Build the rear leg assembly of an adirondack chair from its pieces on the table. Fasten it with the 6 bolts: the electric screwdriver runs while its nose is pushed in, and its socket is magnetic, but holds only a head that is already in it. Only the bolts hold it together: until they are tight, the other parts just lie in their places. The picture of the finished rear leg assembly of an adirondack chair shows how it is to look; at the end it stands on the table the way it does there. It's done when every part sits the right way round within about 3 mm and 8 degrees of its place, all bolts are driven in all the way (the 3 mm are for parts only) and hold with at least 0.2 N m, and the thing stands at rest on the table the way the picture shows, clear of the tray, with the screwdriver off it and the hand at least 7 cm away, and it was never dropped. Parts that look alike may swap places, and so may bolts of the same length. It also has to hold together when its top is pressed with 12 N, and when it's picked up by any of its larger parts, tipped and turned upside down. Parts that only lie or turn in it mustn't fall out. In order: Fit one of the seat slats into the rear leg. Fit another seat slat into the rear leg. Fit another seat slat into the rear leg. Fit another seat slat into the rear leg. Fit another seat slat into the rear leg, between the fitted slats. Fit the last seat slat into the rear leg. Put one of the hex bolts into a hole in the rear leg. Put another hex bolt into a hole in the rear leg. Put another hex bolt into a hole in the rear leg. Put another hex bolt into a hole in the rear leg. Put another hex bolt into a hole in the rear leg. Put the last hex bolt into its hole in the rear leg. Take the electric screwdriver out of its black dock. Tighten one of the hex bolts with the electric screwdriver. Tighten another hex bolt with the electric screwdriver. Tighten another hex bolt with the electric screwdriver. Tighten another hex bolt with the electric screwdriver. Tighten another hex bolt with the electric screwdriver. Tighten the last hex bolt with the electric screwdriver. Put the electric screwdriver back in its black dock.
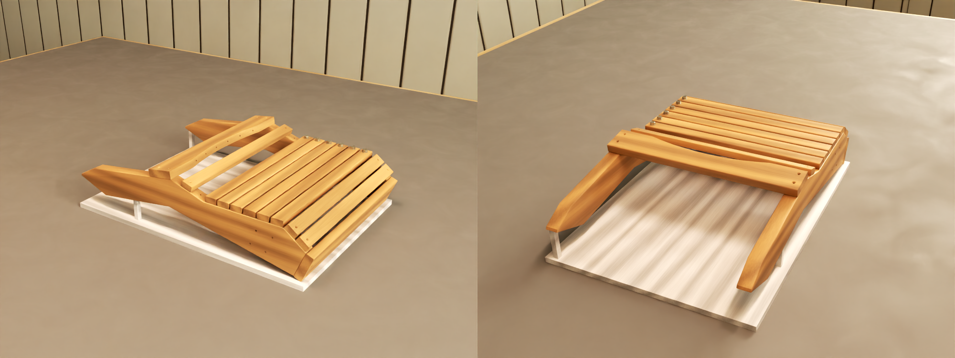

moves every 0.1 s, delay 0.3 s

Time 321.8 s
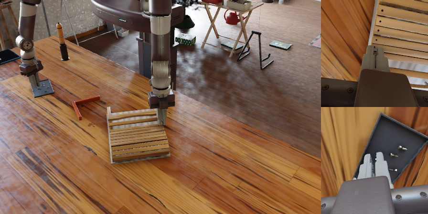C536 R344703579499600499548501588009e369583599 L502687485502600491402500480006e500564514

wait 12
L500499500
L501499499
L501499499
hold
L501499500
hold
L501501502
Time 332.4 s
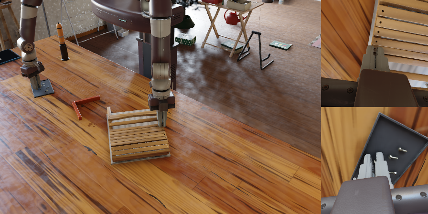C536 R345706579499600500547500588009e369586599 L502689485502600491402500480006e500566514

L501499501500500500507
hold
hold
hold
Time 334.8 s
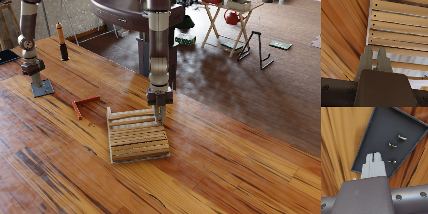C536 R351699574506599492550503586002e371578597 L497682488499600496400499492013e496558515

R537474462487506482500 L450493523507533512500
R538474463487506481500 L451493522505532513500
R538474463487506481500 L450493522503532514500
R536476466488505483500 L450493522502532515500
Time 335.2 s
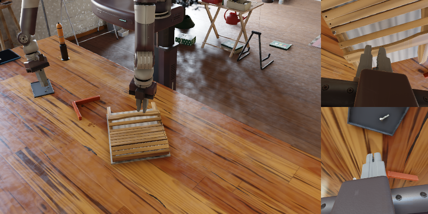C536 R367689557528592474560505580002e375574596 L477678497491599512408487537013e485556517

R532479470490504485500 L450492522501531516500
R525491478493503489500 L451493523500530516500
R517502486496502494500 L451493523499530517500
R509504494 L450493523499530518500
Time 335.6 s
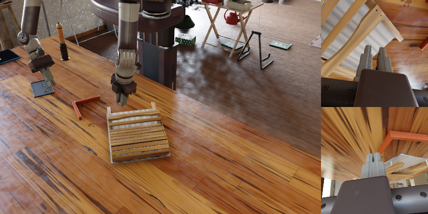C536 R384678541548576455567502574002e379574593 L453674507479595525444468576013e475557521

R503501498 L449492523499530518500
L449491523498528519500
L450490523497528521500
R501500501 L451491522496527523500
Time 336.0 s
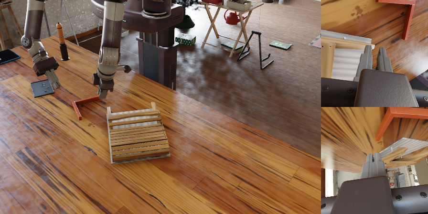C536 R388679537551572452568501573002e381577591 L435672515471590533484461591013e465559526

L450492521494527525500
L451492519492525526500
L453493519491523526500
L461497517492517522500
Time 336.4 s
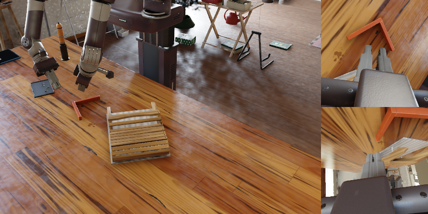C536 R388679536551572452568501573002e381578591 L413669524461582543533469589013e457564530

L471503515494511515500
L481506512496506508500
L490508509
L496505505500500502500
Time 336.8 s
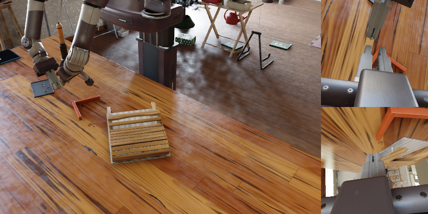C536 R388679536551572452568501573002e381578591 L395667532450573547564495576013e452570535

hold
hold
hold
hold
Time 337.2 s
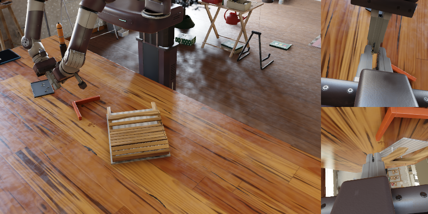C536 R388679536551572452568501573002e381578591 L390670535448571547567500574013e450573536

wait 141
L499504502
L497508504
L496509504
L497506503
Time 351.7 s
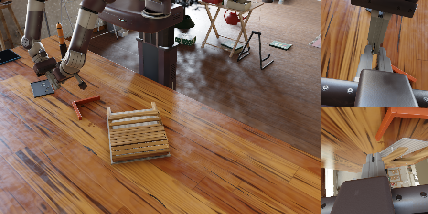C536 R388679536551572452568501573002e381578591 L390670534448571547567500574013e450573536

L499503503
L499501502
hold
hold
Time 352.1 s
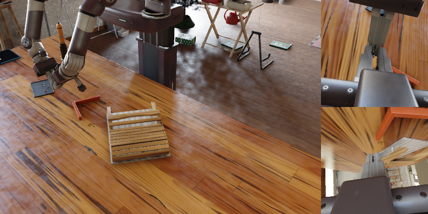C536 R388679536551572452568501573002e381578591 L389674536448571547567500574013e449576536

L501499500500500500487
hold
hold
hold
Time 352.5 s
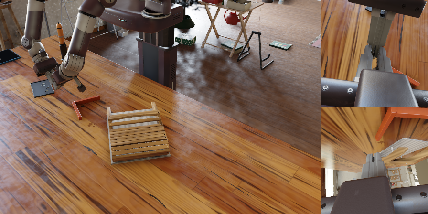C536 R388679536551572452568501573002e381578591 L389674536448571547567500574013e448577536

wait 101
R500499501500500500514
R500499501500500500508
hold
R501499501
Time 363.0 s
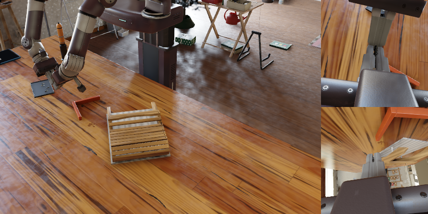C536 R388679536551572452568501573007e381578591 L389674536448571547567500574006e448577536

R500498502 L502497500
R495493507500499501500 L507494497500499499500
R488491513501495503500 L514491492502497496500
R481499523503485510500 L527494487505491488500
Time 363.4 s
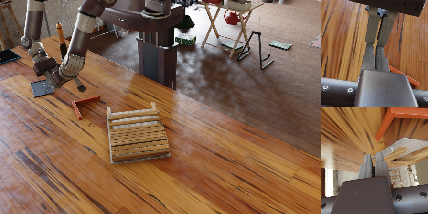C536 R388679537551572452568501573009e381578591 L389674536448571547567500574006e449576536

R477511531503475518500 L538498482508484480500
R475518533500469523500 L546502480510479475500
R475520532497465525500 L550504479510477473500
R475520532495463525500 L550505480508475475500
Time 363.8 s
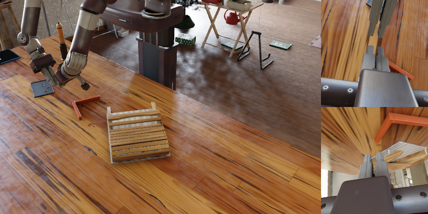C536 R381678544549578461557505582009e377574594 L397672531452575546559489580006e453571533

R475520532496462524500 L549505480505474477500
R475520533498460522500 L549505480503474479500
R475519532501460521500 L550505480502473481500
R476519531503461520500 L551505478501472482500
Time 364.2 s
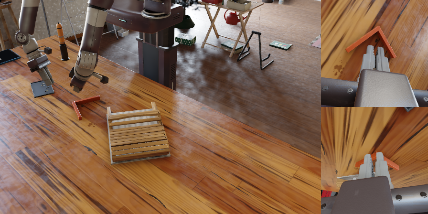C536 R369688559532593480497522597009e376575596 L420674521465585540513461591006e460565527

R478518529503463518500 L552505476500472483500
R481516525503469515500 L551506476499472484500
R485515520503476513500 L550507477499472485500
R491515512502486509500 L549506478500471485500
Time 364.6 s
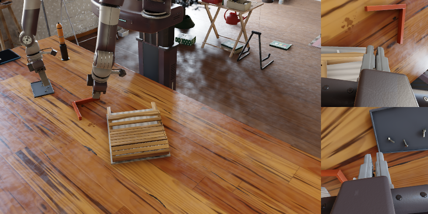C536 R359696572512599494440512579009e376578597 L441676511473592530466462586006e470561522

R495513507501493505500 L550505477500470485500
R498507503 L549505477498469486500
L548505479497469487500
L549504478495469487500
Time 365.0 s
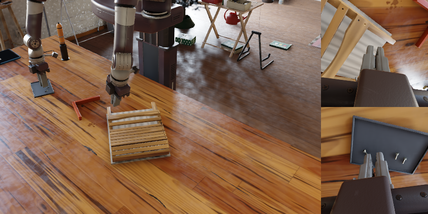C536 R355702577501600498423501563009e376582598 L459678503481596522431471566006e480560517

L550504477493469488500
L551504476491468490500
R500500501 L550503477489469492500
L543504480489473494500
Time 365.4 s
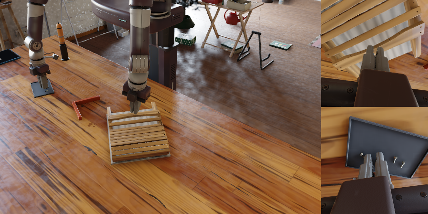C536 R354703578499600499422500562009e376582598 L483681491492599509403490523006e490560514

L531506485490479495500
L518509492493487497500
L508510497
L503506499499499499500
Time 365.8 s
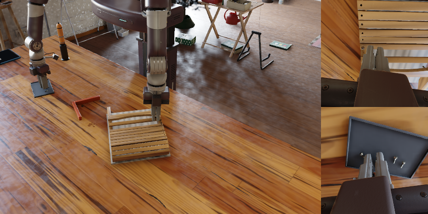C536 R354704578499600499422500562009e376583598 L499683483499600494401499488006e499561513

hold
hold
hold
hold
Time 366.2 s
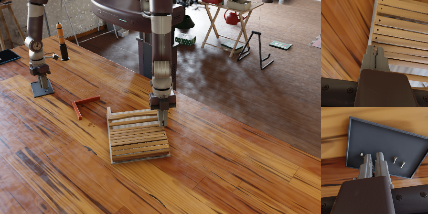C536 R354704578499600499422500562009e376583598 L503686481502599490402500480006e500564513

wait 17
L500500503
L500501504
L500502503
L501501501
L501501500
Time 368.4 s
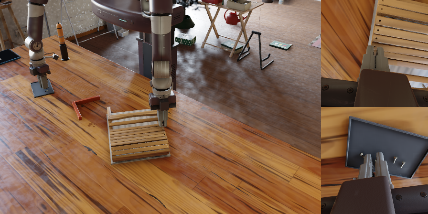C536 R354704578499600499422500562009e376583598 L503686482502599490402500480006e500564513

L500501499
hold
L501500500
L501501501
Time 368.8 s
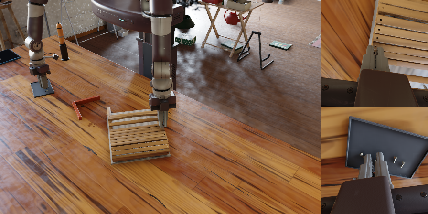C536 R354704578499600499422500562009e376583598 L503688482502599490402500480006e500565513

L501502502
L501503502
L501503502
L501502501
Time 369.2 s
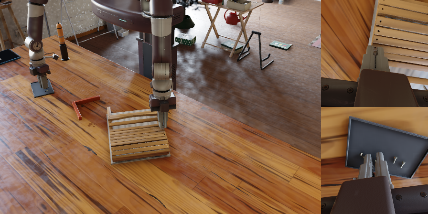C536 R354704578499600499422500562009e376583598 L503688482502599490402500480006e500566512

L501502501
hold
L500499501
L501499501
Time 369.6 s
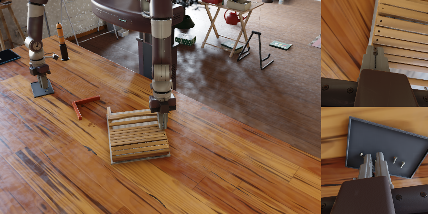C536 R354704578499600499422500562009e376582598 L503689482502599490402500480006e500567512

hold
hold
hold
hold
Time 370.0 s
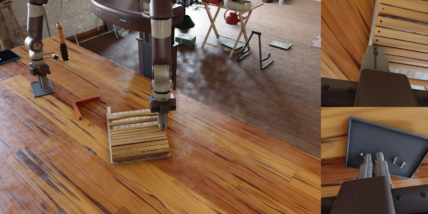C536 R354704578499600499422500562009e376583598 L503689482502599490402500480006e500567512

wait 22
R500500501
R501503502500502500500 L501499502
R501506503500504500500
R501506503 L501499502
R501505501
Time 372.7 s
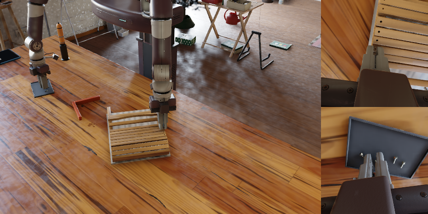C536 R354704578499600499422500563009e376583598 L503689482502599490402500480006e500567512

hold
R501500501500500500491 L501499501500500500515
L501499501500499500507
hold
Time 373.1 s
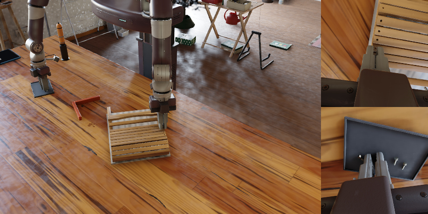C536 R354706578499600499424500565010e375585598 L503689482502599490402500480006e500567512

hold
hold
hold
hold
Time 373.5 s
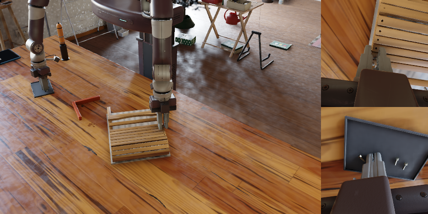C536 R355706578499600499424500565002e376585598 L503690482502599490402500479013e500567512

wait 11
R501497500499501499500 L499495501500501500500
R503489497499505498500 L498487501
R507482492499511495500 L492480504502505501500
R516479484498521489500 L478476512506515502500
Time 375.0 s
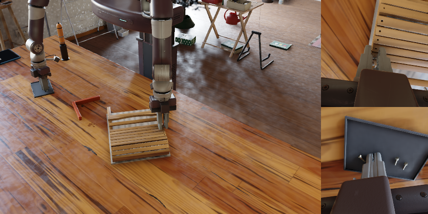C536 R355706578500600499424500565002e375585598 L503689482502599490402500480013e500566512

R523479477497530484500 L464478519508523504500
R524480471496536482500 L456484523510529506500
R524481468496539481500 L452489525510532508500
R525477467498540479500 L450491525508533510500
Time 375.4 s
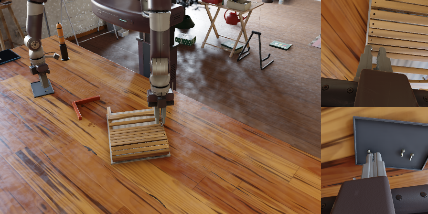C536 R360699573510599496442509581002e376579596 L497681485499600495400499495013e495558514

R527473466500539477500 L449492525507533511500
R527473467503538476500 L450494525505532512500
R527475467504536475500 L451494524504532513500
R526476467502534475500 L450495525503532514500
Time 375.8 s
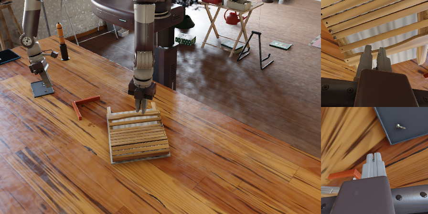C536 R370690559530593481499520598002e377576595 L476677495490599510409486539013e485556517

R524479469499529478500 L450494524502531515500
R522486473497523482500 L452494523501531516500
R520493478496516488500 L452493523500531517500
R513500487497508494500 L451492524500530518500
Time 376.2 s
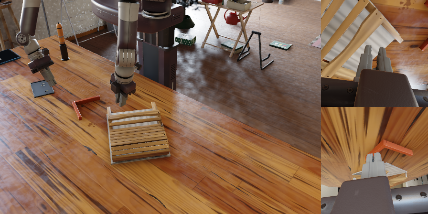C536 R382679543549579462556505583002e378575592 L452674506479595524445468577013e475557520

R507503494 L451491525499529519500
L451490525498528520500
L451489524497527521500
L451491523495527522500
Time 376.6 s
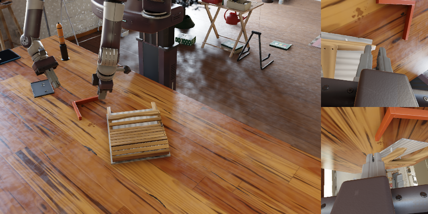C536 R388678537551572453568501573002e380577591 L434672514471590534487461591013e465559525

L450493522493527525500
L451493521492525526500
L454495520491522525500
L462500518492517520500
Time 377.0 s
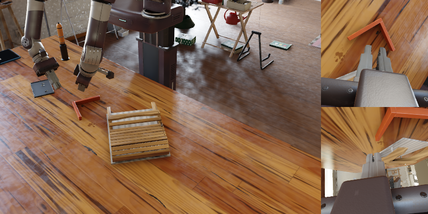C536 R388679536551572452568501573002e381577591 L413668524461582542535470589013e457563530

L471505516495511514500
L482507512498504508500
L491507508
L497504505
